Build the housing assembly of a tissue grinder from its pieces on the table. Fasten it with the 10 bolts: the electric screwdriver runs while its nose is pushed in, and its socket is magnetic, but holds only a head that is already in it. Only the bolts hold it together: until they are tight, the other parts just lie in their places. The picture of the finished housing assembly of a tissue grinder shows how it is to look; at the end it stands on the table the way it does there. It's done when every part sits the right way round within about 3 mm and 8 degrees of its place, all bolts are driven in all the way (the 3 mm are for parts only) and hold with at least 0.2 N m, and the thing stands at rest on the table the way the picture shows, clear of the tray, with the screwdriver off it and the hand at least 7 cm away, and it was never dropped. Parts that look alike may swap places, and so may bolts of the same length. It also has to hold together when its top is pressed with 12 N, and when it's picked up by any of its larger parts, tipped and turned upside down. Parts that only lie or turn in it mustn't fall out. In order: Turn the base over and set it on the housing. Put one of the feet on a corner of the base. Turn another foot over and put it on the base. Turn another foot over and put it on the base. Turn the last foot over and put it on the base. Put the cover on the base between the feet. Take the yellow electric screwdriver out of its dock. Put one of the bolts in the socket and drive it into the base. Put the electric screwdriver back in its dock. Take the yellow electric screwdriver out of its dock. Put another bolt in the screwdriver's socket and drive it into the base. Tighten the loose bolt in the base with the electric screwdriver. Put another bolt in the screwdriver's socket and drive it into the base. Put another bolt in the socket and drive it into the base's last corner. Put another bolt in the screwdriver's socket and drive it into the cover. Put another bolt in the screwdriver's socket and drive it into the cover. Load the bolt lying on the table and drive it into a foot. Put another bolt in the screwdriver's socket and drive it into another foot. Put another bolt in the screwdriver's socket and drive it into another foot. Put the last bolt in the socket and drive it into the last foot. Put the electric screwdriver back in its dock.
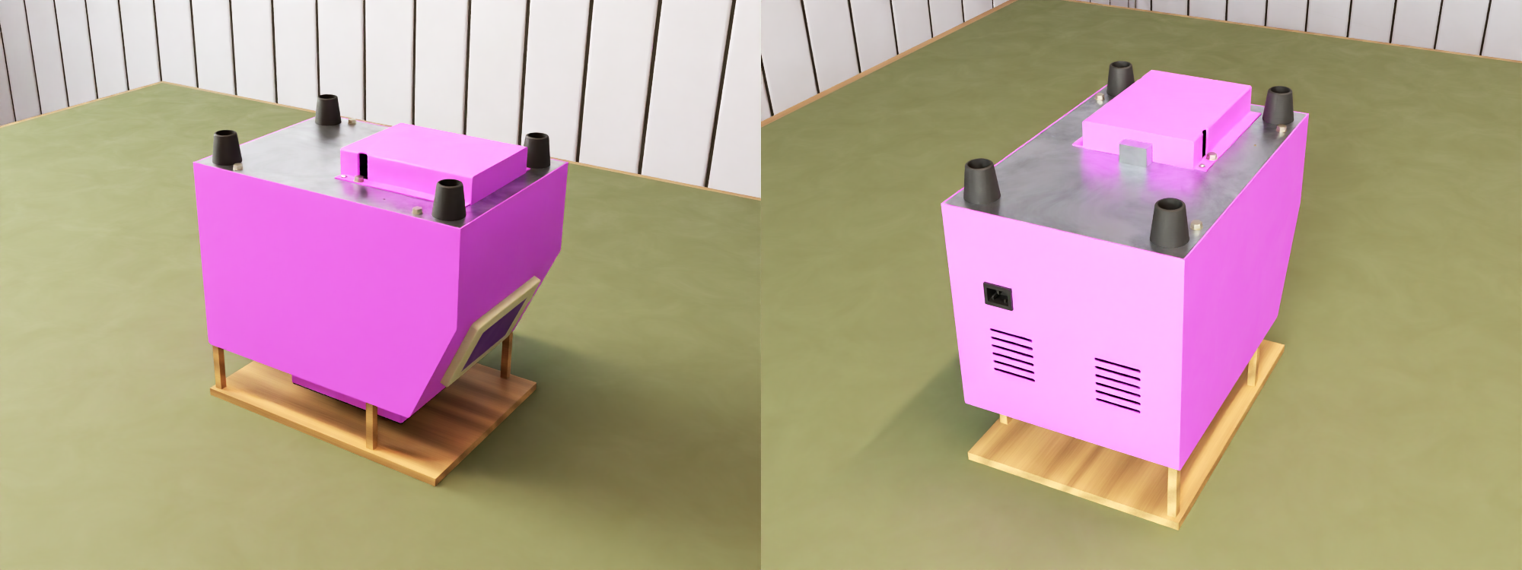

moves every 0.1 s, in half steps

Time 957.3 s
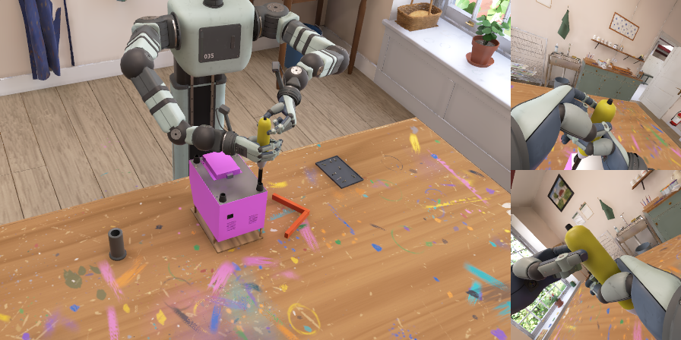C539 R530729555594497535535500406000t511543599i518541604m503537603r491538600e431702601 L520716552424534445442501581016t513480604i513441605m505462552r491464547e576718657

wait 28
Ri498480489
hold
Lt503464483
hold
hold
hold
hold
hold
hold
hold
hold
hold
hold
hold
hold
hold
hold
Ri498479488
hold
hold
hold
hold
hold
hold
hold
hold
hold
hold
hold
hold
hold
hold
hold
hold
hold
hold
hold
hold
hold
hold
hold
Lt502470489i504530488
Lt500488497i501512497
Lt500501500i500499500
hold
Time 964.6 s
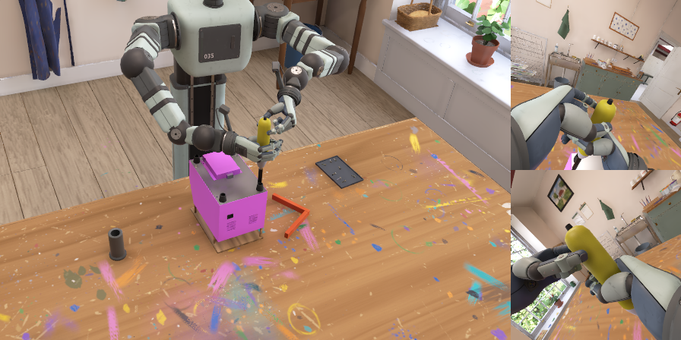C539 R530729555594497535535500406000t511543599i518541604m503537603r491538600e431702601 L520716552424534445442501581018t513481604i513439605m505462552r491464547e576718657

hold
Lt500501500i500501500
Lt500502500i500498500
Lt500507500i500494500m500501502r500501502
Lt500510500i500489500m500501506r500501504
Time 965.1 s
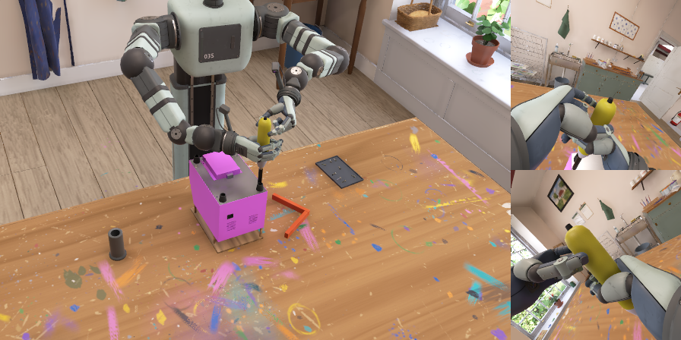C539 R530729555594497535535500406000t511543599i518541604m503537603r491538600e431702601 L520716552424534445442500581025t513486604i513434605m505463554r491465548e576719657

Lt499509500i499490500m500501507r500501504
Li499495500r500501505
Li499500500m500500504r500501504
Li500502500r500501503
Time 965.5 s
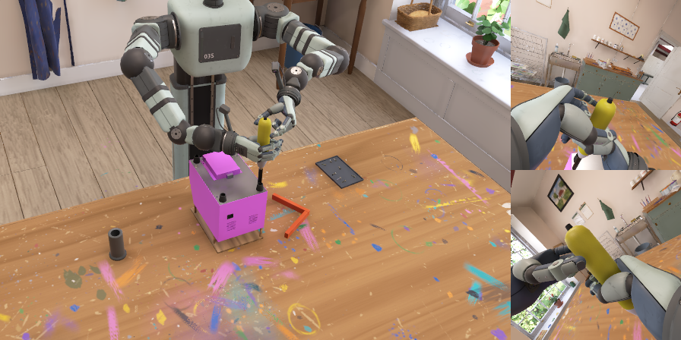C539 R530729555594497535535500406000t511543599i518541604m503537603r491538600e431702601 L520716552424534445442501581035t513493604i512428605m505464561r491466554e576719657

hold
Lm500500501r500500501
hold
L502498502
L511494509
L522490518
L535482528
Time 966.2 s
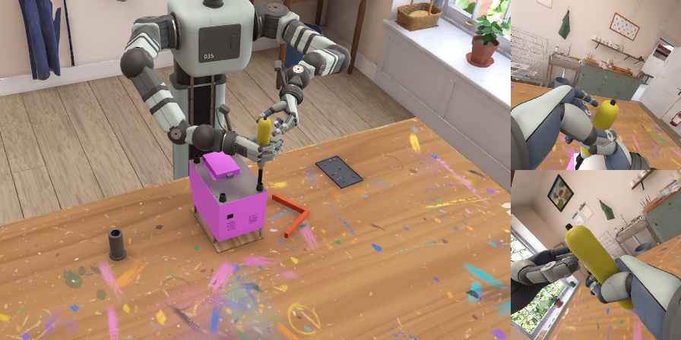C539 R530729555594497535535500406000t511543599i518541604m503537603r491538600e431702601 L522715553424534445442501581035t512494604i512429605m505464562r491466555e578718658

L546476535
L557472542
L559474544e535496541
L546480535
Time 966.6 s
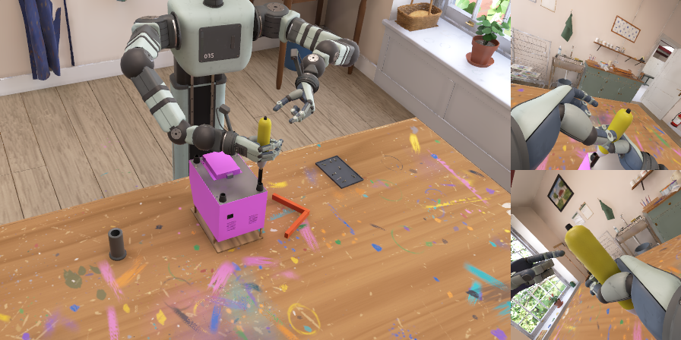C539 R530729555594497535535500406000t511543599i518541604m503537603r491538600e431701600 L534709562424534445442501581035t512494604i513429605m505464562r491466555e586716667

L531488525
L515496512
hold
R498508502
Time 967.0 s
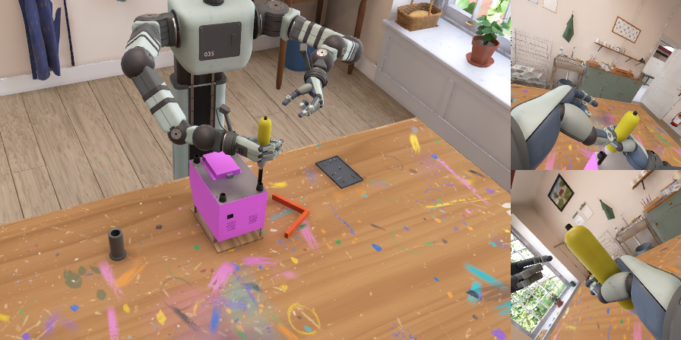C539 R530729555593497536536500407000t511543599i518541604m503537603r491538600e431701600 L538708565424534445442501581035t512494604i513429605m505464562r491466555e589716670

L498498502
L498498502
hold
hold
hold
hold
hold
hold
hold
hold
hold
hold
hold
hold
hold
hold
hold
Ri498480489
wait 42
Ri498479488
hold
hold
hold
hold
hold
hold
hold
hold
hold
hold
hold
hold
hold
R498506502
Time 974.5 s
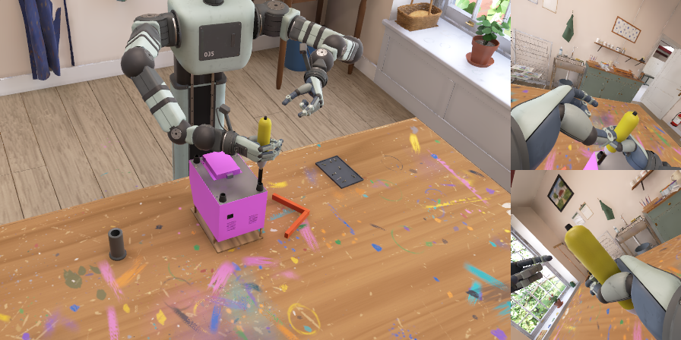C539 R530729555594497535535500406000t511543599i518541604m503537603r491538600e431701600 L538708565424534445442501581035t512494604i513429605m505464562r491466555e589716670

R498502502
R498496502
R496490502
R496480502
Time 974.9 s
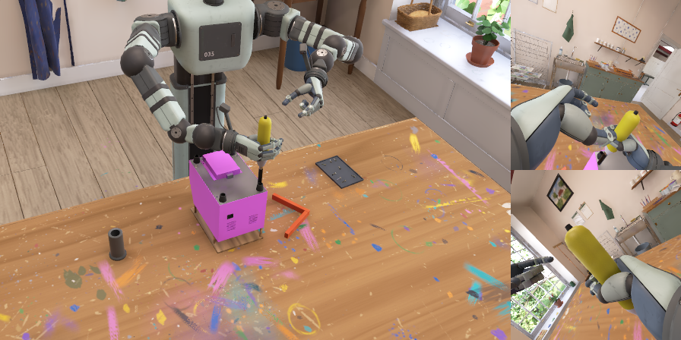C539 R530728555594498535535500406000t511543599i518541604m503537603r491538600e431700601 L538708565424534445442500581035t512494604i513429605m505464562r491466555e589716670

R496468502i498480489
R490458501 L498496504500500500500
R482466500
R474472497
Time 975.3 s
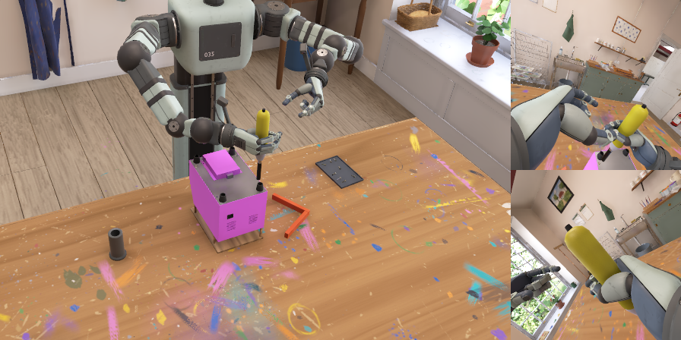C539 R528722554594496535535500406000t511543599i518541604m503537603r491538600e428696601 L538708565424534445442500581035t512494604i513429605m505464562r491466555e589715670

R469478495
R472484497
R482490500
R490492501
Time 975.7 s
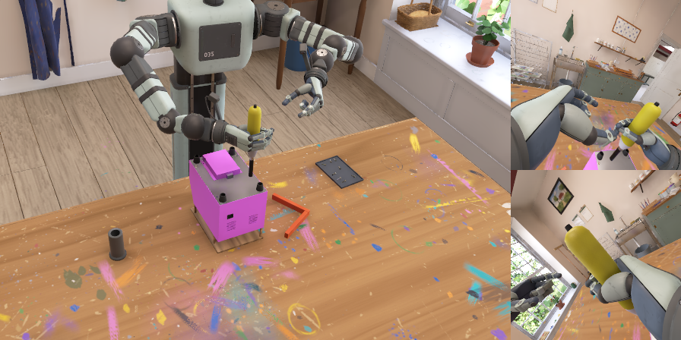C539 R523719553594496535535500406000t511543599i518541604m503537603r491538600e424694602 L538708564424534445442500581035t512494604i513429605m505464562r491466555e589715670

hold
hold
R500498504
Rt507521487
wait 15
Ri498479488
hold
hold
hold
hold
hold
hold
hold
hold
hold
hold
hold
hold
Rr500499500
hold
hold
hold
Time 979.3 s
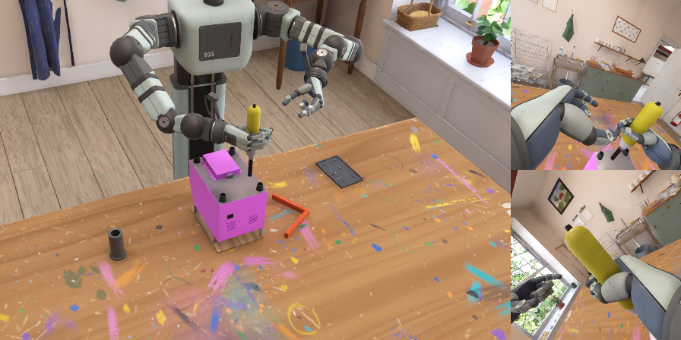C539 R523719553594496535535500406000t511543599i518541604m503537603r490538600e424694602 L538708564424534445442500581035t512494604i513429605m505464562r491466555e589715670

hold
hold
hold
hold
Ri498480489
Rr500499499
hold
hold
hold
Rr500500501
hold
hold
Rr500498499
hold
hold
hold
hold
hold
hold
hold
hold
hold
hold
hold
hold
Rt506521487
Ri498479488
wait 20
R494496505
R489496507
R479496510
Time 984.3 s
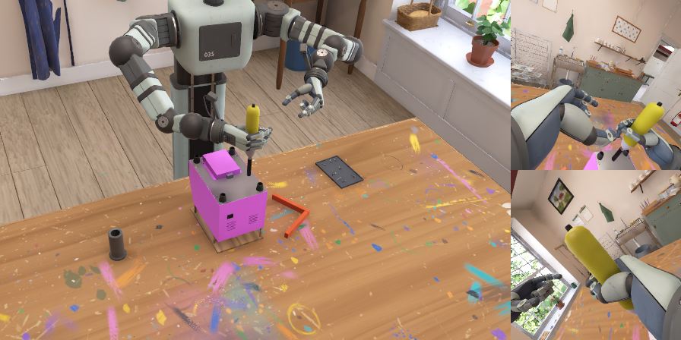C539 R522719553594496535535500406000t511543599i518541604m503537603r490537600e423693602 L538708564424534445442500581035t512494604i513429605m505464562r491466555e589715670

R465496516 L496498504
R454496519 L491498507500502500500
R446496522 L479496510500504500500
R442498524 L465494514500506500500
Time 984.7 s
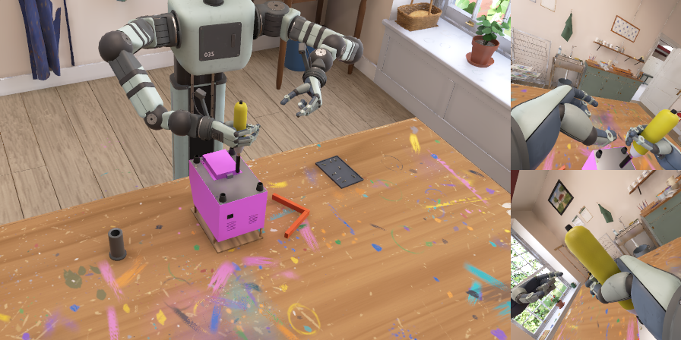C539 R513719556594496535535500406000t511543599i518541604m503537603r490537600e415691604 L536708565423534446443500582035t512494604i513429605m505464562r491466555e589715670

R442496524500498502500 L454494517500508500500
R440496525 L444494520500512500500
R441496527 L438492521500512500500
R442498526 L434492523500512500500
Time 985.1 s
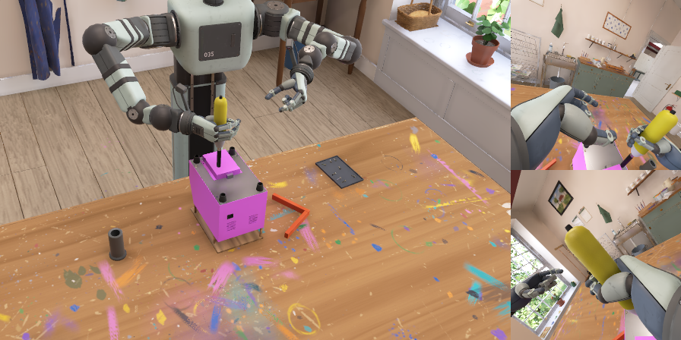C539 R500719561594497535535501406000t511543599i518541604m503537603r490537600e403689608 L524706569419534452449500586035t512494604i513429605m505464562r491466555e587714667

R442498524 L434492523500514500500e482502478
R442498526 L432492523500514500500
R444496526 L432492523500514500500
R448494524 L438492523500512500500
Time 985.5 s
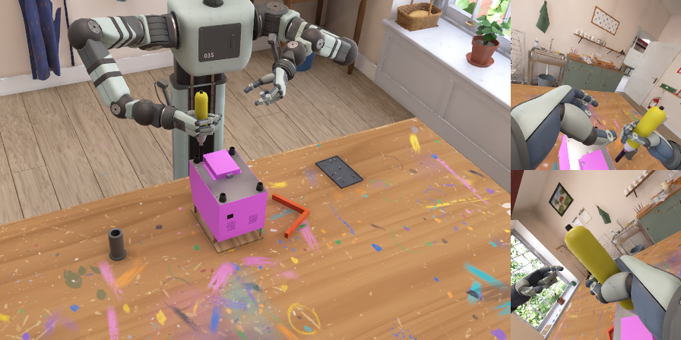C539 R487719566594496535535501406000t511543599i518541604m503537603r490537600e392688614 L510705573414534461458500591035t512494604i513429605m505464562r491466555e583714663

R454498521500500504500 L446494520500510500500
R464498518 L460494516498508500500
R477496515 L473496513498506500500
R489496509 L489496507500504500500
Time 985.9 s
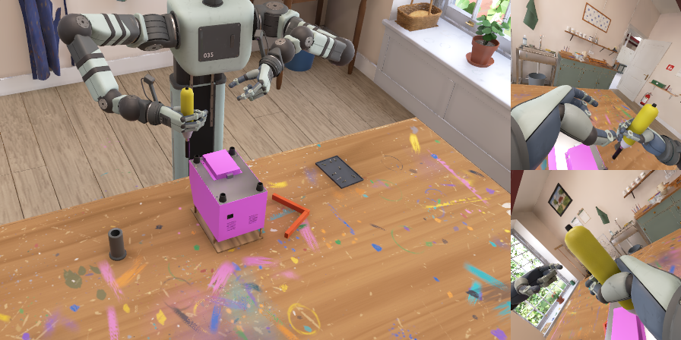C539 R479719569594497535535502406000t511543599i518541604m503537603r490537600e385688620 L500704577412534466464501593035t512494604i513429605m505464562r491466555e580713660

L496498504
R500498504
hold
hold
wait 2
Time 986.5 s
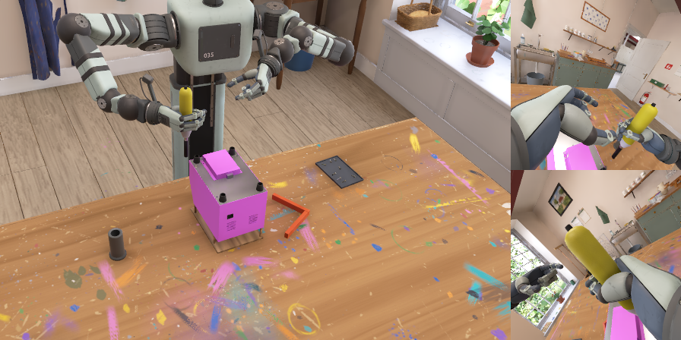C539 R478719570594497535535502406000t511543599i518541604m503537603r490537600e385688620 L499704577412534467465500594035t512494604i513429605m505464562r491466555e580712660

hold
hold
hold
hold
Rr501499500
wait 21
Ri498480489
hold
hold
hold
hold
hold
hold
hold
hold
Rr500499499
hold
Rt506520488
hold
hold
Rr500501500
hold
hold
hold
hold
hold
hold
hold
hold
Ri498479488
hold
hold
hold
hold
hold
hold
Rt507521487
hold
Rr499501501
hold
hold
Rr500498499
hold
hold
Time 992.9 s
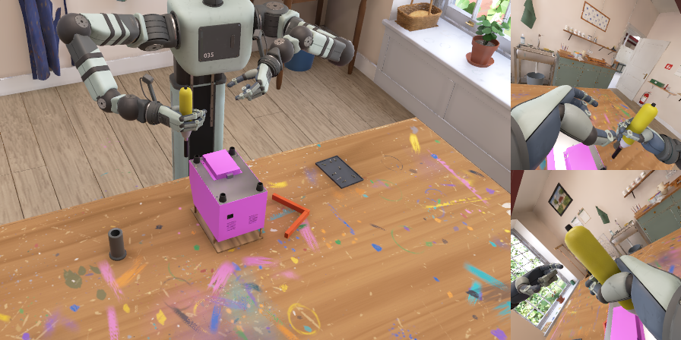C539 R478719570594497535535502406000t511543599i518541604m503537603r490536599e385688620 L499704577412534467465500594035t512494604i513429605m505464562r491466555e580712660

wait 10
Rt506521487
hold
hold
hold
hold
hold
hold
Rr501499500
hold
R504498504498502500500
R508500503498508500500
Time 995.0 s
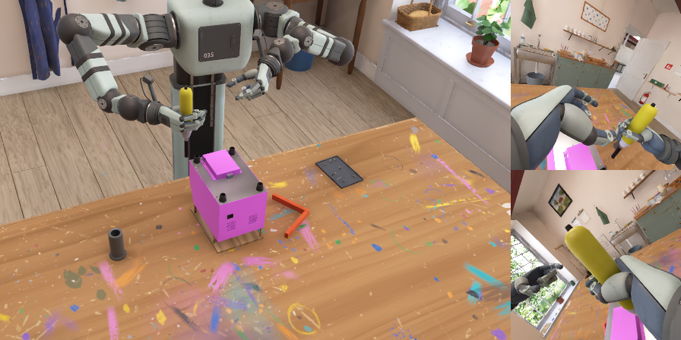C539 R479719569594497534534501406000t511543599i518541604m503537603r491536600e385688620 L499704577412534467465500594035t512494604i513429605m505464562r491466555e580712660

R512502503498514502500r499500500
R518504502498520502500
R523506504500524502500r500499500
R523506504500524500500r501498499
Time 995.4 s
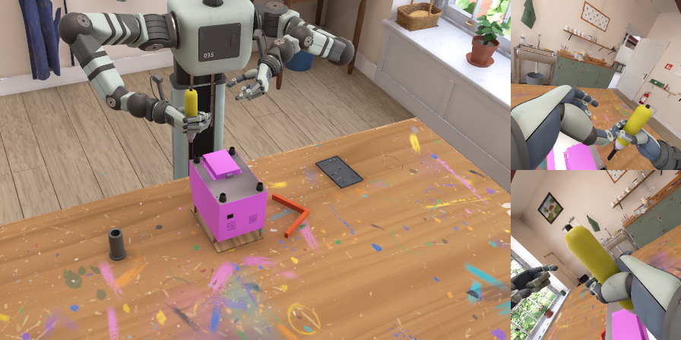C539 R483720569598497519519501402000t511543599i518541604m503537603r490536600e386687619 L499704577412534467465500594035t512494604i513429605m505464562r491466555e580712660

R520508502498522500500
R516510502498518500500
R510514503500510502500r500500501
R504518504500504502500
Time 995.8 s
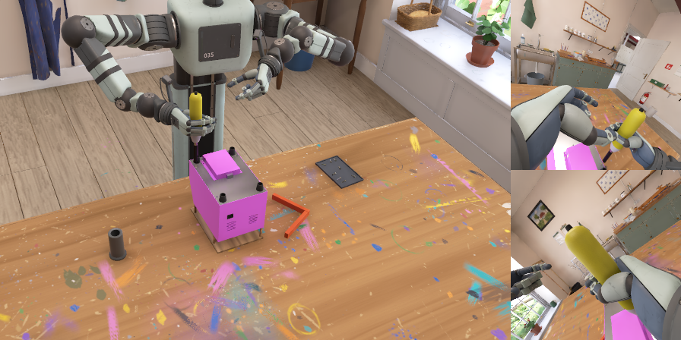C539 R485724568600497508508501400000t511543599i518541604m503537603r491536600e389688617 L499704577412534467465500594035t512494604i513429605m505464562r491466555e580712660

R502516504r500499500
R500512504r500498498
R500506504r500497498
Rr500498499
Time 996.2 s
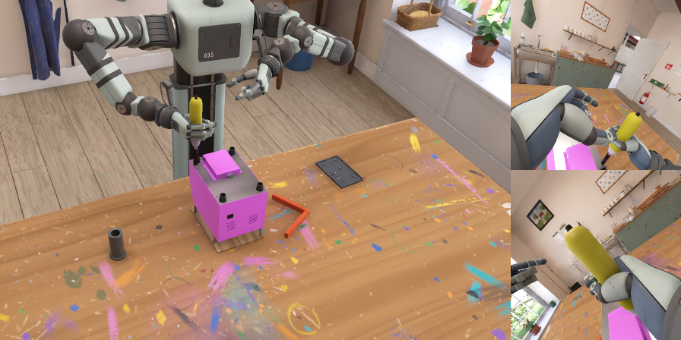C539 R485727568600497508508501400000t511543599i518541604m503537603r490535599e389690616 L499704577412534467465500594035t512494604i513429605m505464562r491466555e580712660

R502498504
hold
Rr501498500
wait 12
Rt506520488
hold
hold
hold
hold
Rr500498498
hold
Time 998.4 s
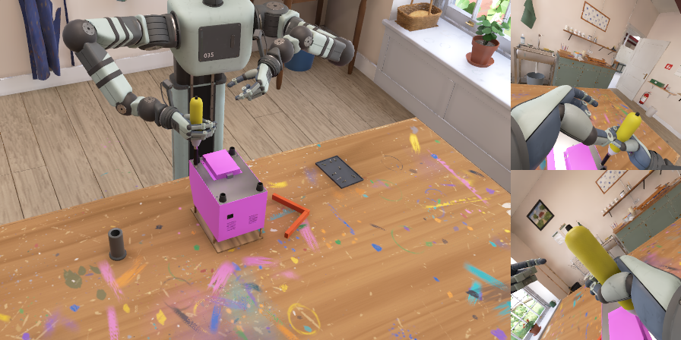C539 R486727568600497508508501400000t511543599i518541604m503537603r491535600e390690615 L499704577412534467465500594035t512494604i513429605m505464562r491466555e580712660

hold
hold
Rr501498500
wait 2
Rr500499499
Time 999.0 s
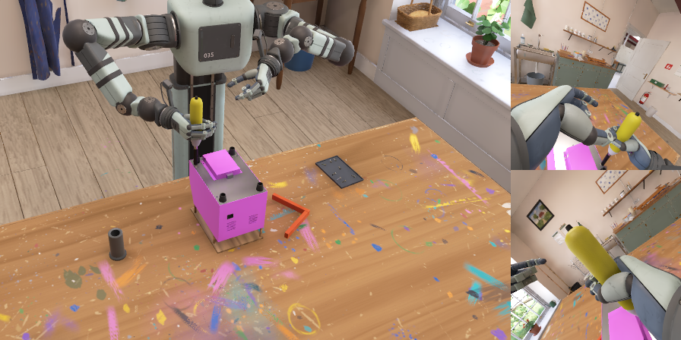C539 R486727568600497508508501400000t511543599i518541604m503537603r490534599e390690615 L499704577412534467465500594035t512494604i513429605m505464562r491466555e580712660

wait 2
Rr501498499
hold
Rr501499500
Rr500501500
hold
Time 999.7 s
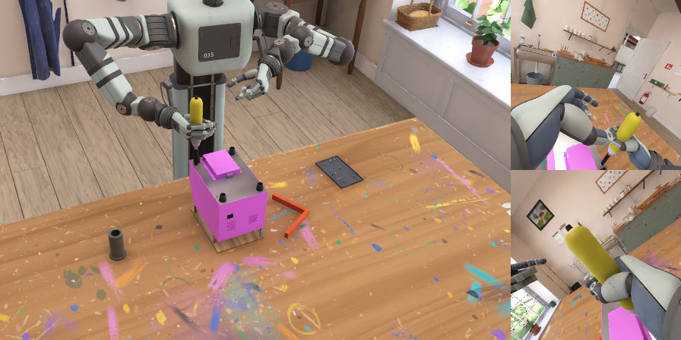C539 R486727568600497508508501400000t511543599i518541604m503537603r491535600e390690615 L499704577412534467465500594035t512494604i513429605m505464562r491466555e580712660

hold
hold
R500498502498500500500t506522486i498481489r500501501
R500498502496500498500
R502500504i498481490
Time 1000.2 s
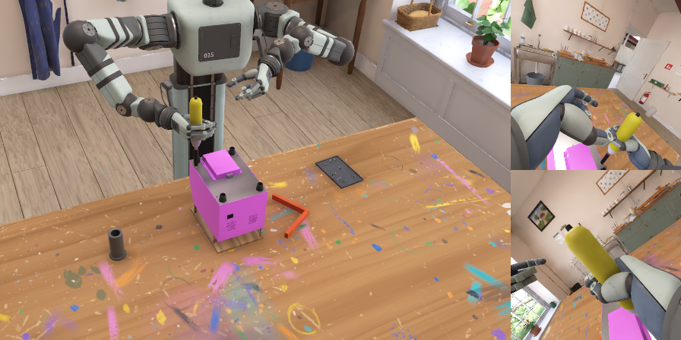C539 R485727568600496508508500400000t511543599i518540604m503537603r491536600e390691615 L499704577412534467465500594035t512494604i513429605m505464562r491466555e580712660

hold
R502498504
R500498504
R500500504t506521487r500499499
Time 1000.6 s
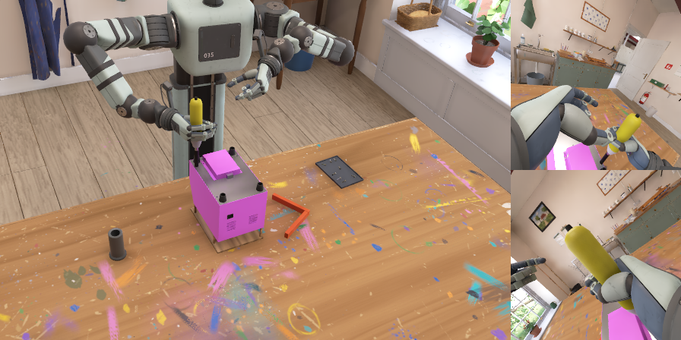C539 R486727568600496508508499400000t511544599i518542605m503537603r491537600e390692615 L499704577412534467465500594035t512494604i513429605m505464562r491466555e580712660

hold
hold
R500500504
hold
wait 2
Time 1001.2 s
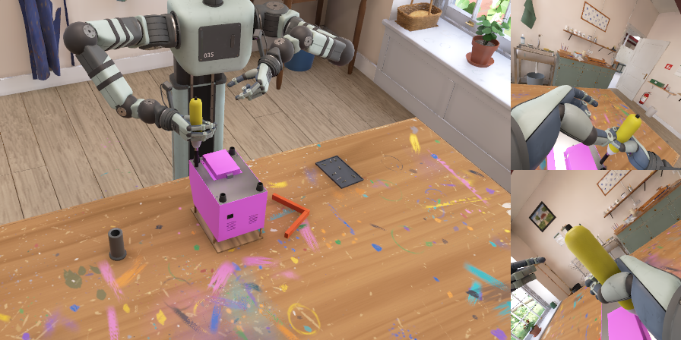C539 R486728568600497508508499400000t511543599i518542605m503537603r491536599e390692615 L499704577412534467465500594035t512494604i513429605m505464562r491466555e580712660

hold
hold
hold
hold
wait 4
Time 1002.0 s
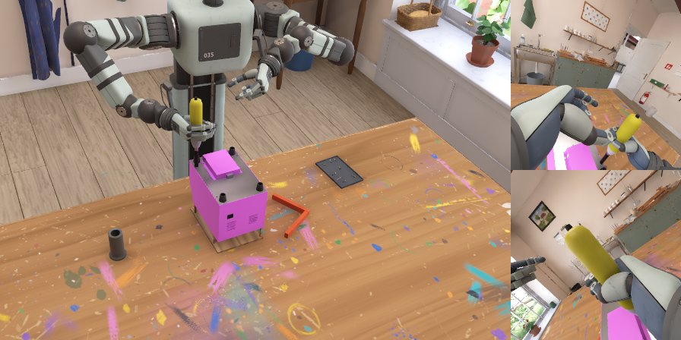C539 R486728568600497508508499400000t511543599i518542605m503537603r491536599e390692615 L499704577412534467465500594035t512494604i513429605m505464562r491466555e580712660

hold
hold
hold
hold
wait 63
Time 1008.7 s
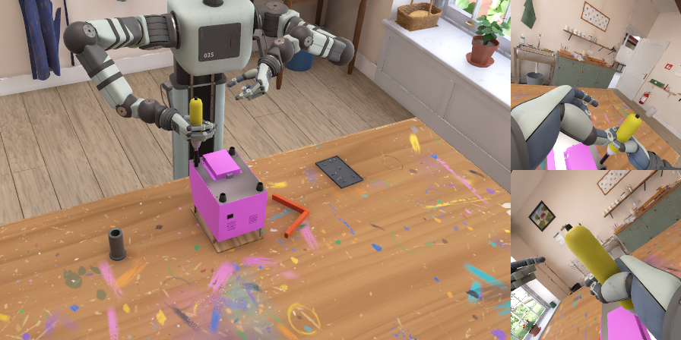C539 R486728568600497508508499400000t511543599i518542605m503537603r491536599e390692615 L499704577412534467465500594035t512494604i513429605m505464562r491466555e580712660

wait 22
R500496502
R500494502
R502492504
R502490504
hold
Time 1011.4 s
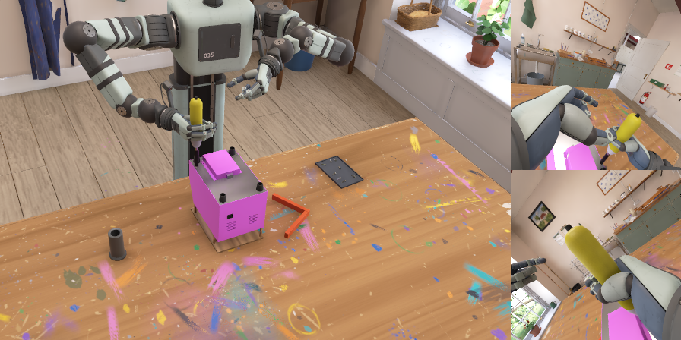C539 R486727568600496508508500400000t511543599i518542605m503537603r491536599e390691615 L499704577412534467465500594035t512494604i513429605m505464562r491466555e580712660

R500494504
hold
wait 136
R501498506
hold
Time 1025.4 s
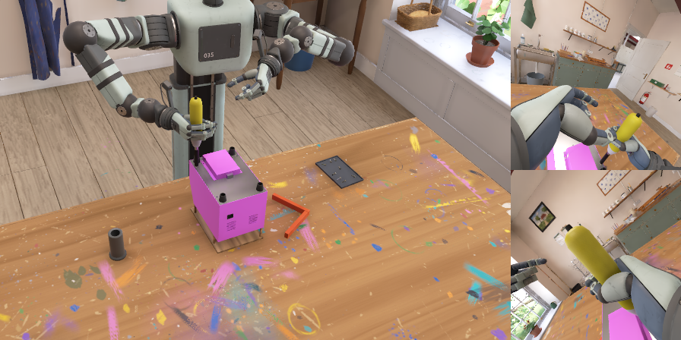C539 R486727568600496508508499400000t511543599i518542605m503537603r491536599e390691615 L499704577412534467465500594035t512494604i513429605m505464562r491466555e580712660

hold
R500498504
hold
hold
R500496504
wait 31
R500498504
hold
R500500504
